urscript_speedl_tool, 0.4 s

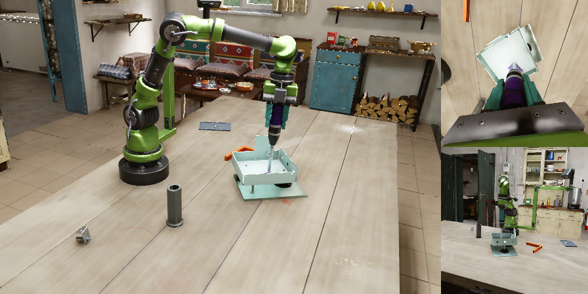R 181 369 1011, -3 100 -2, 99 3 -14, 37. Camera 1361, 2 41 91, 100 -4 0

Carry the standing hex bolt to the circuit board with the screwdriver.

speedl(in_tool([-0.002, -0.005, 0.001, 0.00, 0.00, 0.00]), a=5)
rq_move(252)
